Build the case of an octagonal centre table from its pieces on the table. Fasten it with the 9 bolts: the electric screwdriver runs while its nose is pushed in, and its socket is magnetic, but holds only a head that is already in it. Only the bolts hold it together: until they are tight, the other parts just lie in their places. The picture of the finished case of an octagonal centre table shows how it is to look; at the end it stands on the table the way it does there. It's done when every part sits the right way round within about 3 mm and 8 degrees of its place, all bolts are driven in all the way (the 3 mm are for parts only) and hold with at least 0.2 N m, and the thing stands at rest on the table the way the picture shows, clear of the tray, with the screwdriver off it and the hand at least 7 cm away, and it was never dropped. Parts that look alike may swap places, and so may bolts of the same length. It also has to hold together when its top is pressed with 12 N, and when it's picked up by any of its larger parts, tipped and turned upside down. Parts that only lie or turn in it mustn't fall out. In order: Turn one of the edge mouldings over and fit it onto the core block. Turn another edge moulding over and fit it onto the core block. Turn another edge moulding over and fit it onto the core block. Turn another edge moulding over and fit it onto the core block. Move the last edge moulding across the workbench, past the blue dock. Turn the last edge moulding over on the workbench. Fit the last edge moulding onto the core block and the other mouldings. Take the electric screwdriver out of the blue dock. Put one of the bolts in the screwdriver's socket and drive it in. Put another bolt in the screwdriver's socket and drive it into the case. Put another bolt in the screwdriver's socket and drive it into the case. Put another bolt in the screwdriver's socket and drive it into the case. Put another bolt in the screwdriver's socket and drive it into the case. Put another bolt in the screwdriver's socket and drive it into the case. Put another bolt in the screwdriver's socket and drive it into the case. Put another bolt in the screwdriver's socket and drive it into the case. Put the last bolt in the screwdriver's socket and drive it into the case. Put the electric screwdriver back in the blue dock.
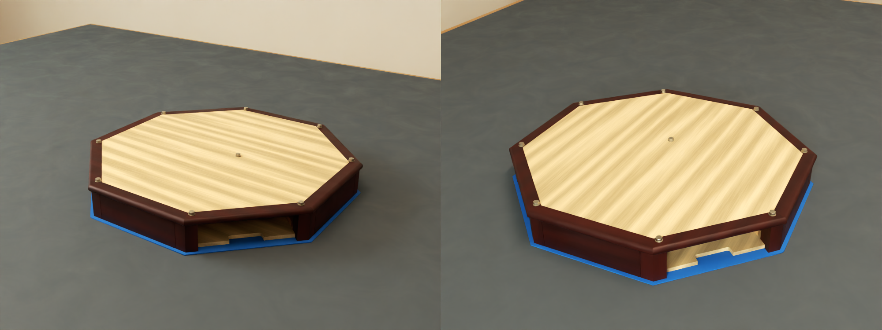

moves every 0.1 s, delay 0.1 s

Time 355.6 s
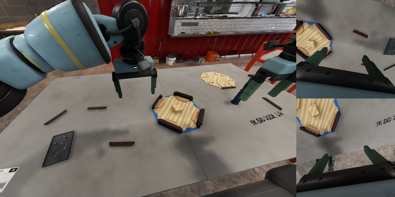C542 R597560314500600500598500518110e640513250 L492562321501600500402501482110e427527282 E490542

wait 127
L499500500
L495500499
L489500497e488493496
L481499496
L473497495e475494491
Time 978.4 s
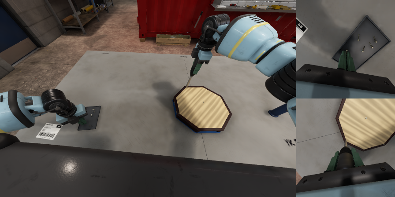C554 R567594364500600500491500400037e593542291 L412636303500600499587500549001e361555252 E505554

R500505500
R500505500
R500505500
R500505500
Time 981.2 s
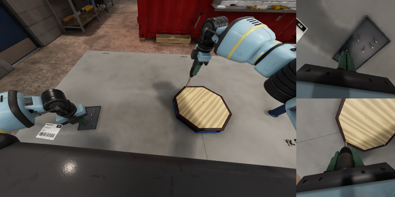C554 R567595364500600500491500400037e593543291 L412636303500600499587500549001e361555252 E505554

R500506500
hold
R500506500
hold
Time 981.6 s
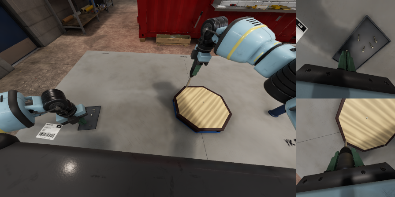C554 R567596364500600500491500400037e593543291 L412636303500600499587500549001e361555252 E505554

R500506500
hold
R500506500
hold
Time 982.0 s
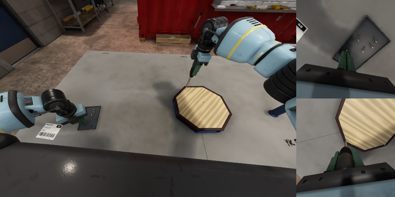C554 R567596364500600500491500400037e593543291 L412636303500600499587500549001e361555252 E505554

R500506500
hold
hold
hold
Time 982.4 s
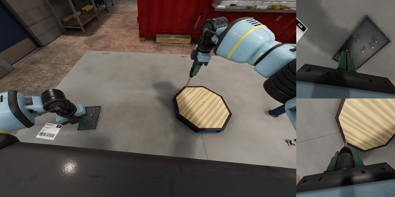C554 R567596364500600500491500400037e593543291 L412636303500600499587500549001e361555252 E505554

Re501512500
hold
hold
R501506500
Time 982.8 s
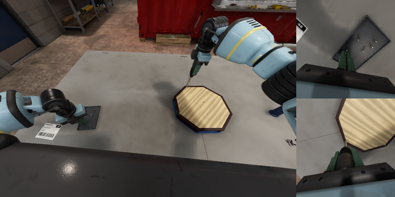C554 R567595364500600501492501400037e593545291 L412635303500600499587500549001e361555251 E505554

L500501500
hold
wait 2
R500507500
hold
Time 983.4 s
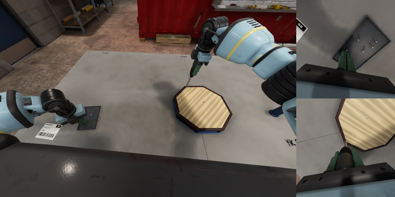C554 R567595364500600500492500400037e593545291 L412635302500600499587500549001e361555251 E505554

hold
hold
hold
hold
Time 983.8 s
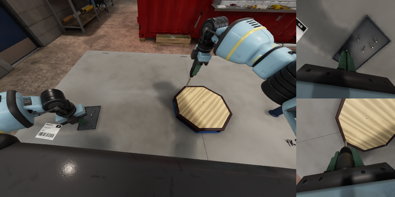C554 R567595364500600501491500400037e593545291 L412635302500600499587500549001e361555251 E505554

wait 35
R501506500 L501498501500500499500
R501504500 L503494501500502498500
R500502499 L508489501500505497500
R500499499 L514486502500509494500
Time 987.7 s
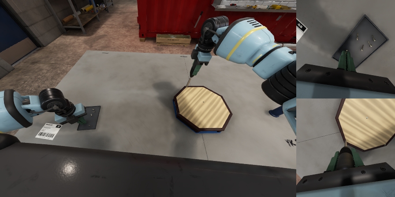C554 R567595364500600501491501400037e593544291 L413633302503600499589498546001e360554251 E505554

R499493499 L522483504501514490500e500494503
R498487497 L529481505502519487500
R494477494 L536480505503523484500
R490472492 L540482504505526482500
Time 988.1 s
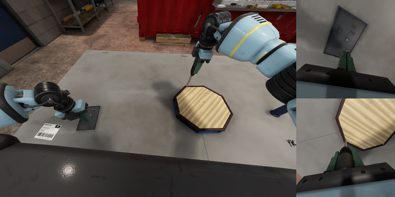C554 R566589362500600501491500400037e594541290 L426624304521598499596479520001e360552252 E505554

R484471488 L543485505507527481500
R479469484 L546486507508527480500
R473471480 L547488506510526480500
R469474476 L547490505513525480500
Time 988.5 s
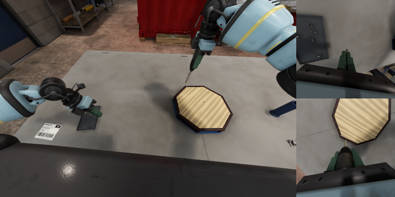C554 R557576355500600501491501400037e595536289 L446617307548588496585453477001e363555258 E505554

R465477473 L547492506515523480500
R463480472e496485500 L547492507516522480500e512513517
R462485471e494483500 L546492507517521480500
R462488470 L545493507519520479500
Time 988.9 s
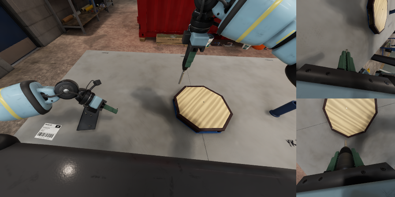C554 R541568343500600501491501400037e594530289 L466614310571571495554442439001e368561265 E505554

R463491468e491486501 L544494506521518479500
R464494467e491483500 L544493506522516480500
R463495467 L545493505523515480500
R462497470 L544495505524513479500
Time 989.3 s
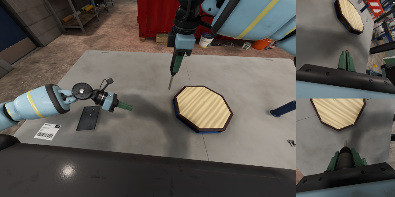C554 R525564328500600501491501400037e590524289 L486610313588548494518456412001e376573271 E505554

R465500474 L542495506524511479500
R470503478 L538495506523509481500
R477504482 L533496504521506484500
R484504486 L527497502516504487500e525524498
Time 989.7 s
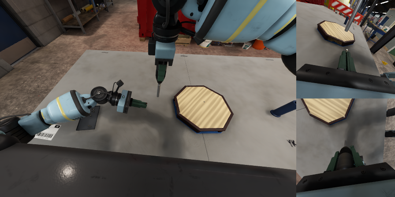C554 R511565318500600501491501400037e583523291 L503608315597523493496487401001e389590271 E505554

R491503491 L519498502511503491500
R496502496 L512499502508502495500
R499503499 L506501500
L501499500501500499500
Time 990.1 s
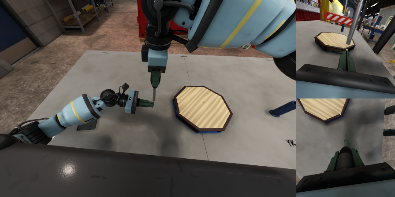C554 R509568316500600501491501400037e581524292 L509608316599515492492499400001e395596272 E505554

hold
R500499500500500499500
L500500500
hold
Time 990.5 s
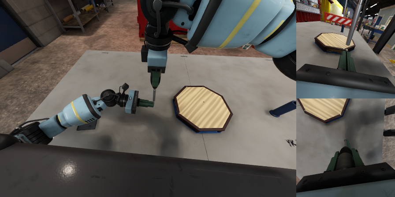C554 R509568316501600501491501400037e581524292 L509608316599515493493499400001e395596271 E505554

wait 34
R500501499
R499504498
R499506499
R500506500
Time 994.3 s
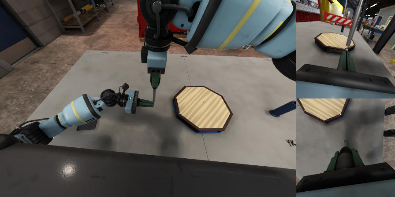C554 R509569316501600501491501400037e581525292 L509608316599515493493499400001e395596271 E505554

R501504500
R501502500
R500501499 L500499500
R499501499
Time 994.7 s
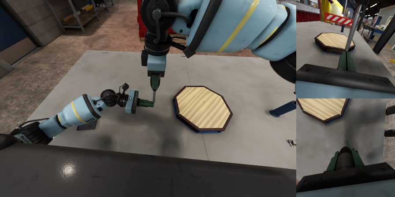C554 R509571316501600501491501400037e581526292 L509608316599515493493499400001e395596271 E505554

hold
hold
hold
hold
hold
hold
hold
hold
hold
hold
hold
R500499500
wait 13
R500499500500503501500
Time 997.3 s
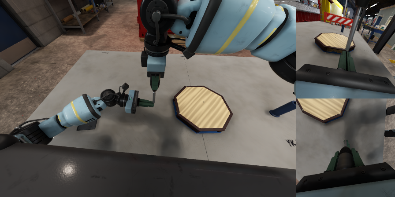C554 R509571316501600501491501400037e581526292 L509608316599515493493499400001e395596272 E505554

R500500500500517501500
R500501500500530500500
R500501500500536500500
R500500500500531500500
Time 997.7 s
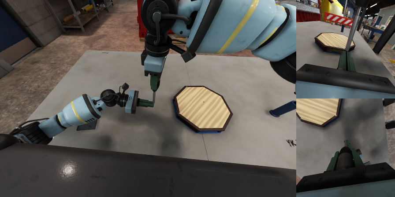C554 R509572316501600500461500408037e581525292 L509608316599515492493499400001e395596272 E505554

R500500500500503500500
R500500500500475500500
R500500500500463500500
R500500499500461500500
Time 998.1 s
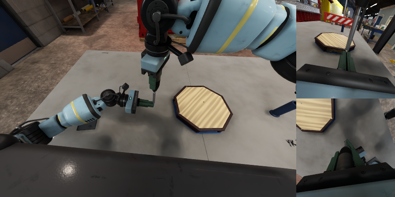C554 R509572316501600500468500405037e581526292 L509608316599515493493499400001e395596272 E505554

R499500499500461500500
R499500499500462500500
R500500499500462501500
R500499499500474501500
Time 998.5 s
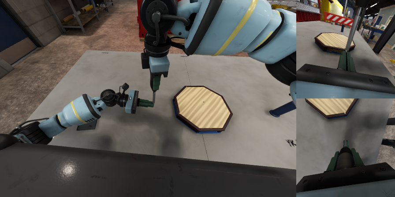C554 R509572316501600501526501403037e581529293 L509608316599515492492499400001e395596272 E505554

R500499500499504500500
R499500500499529500500
R500500500500536501500
R500500500500531501500
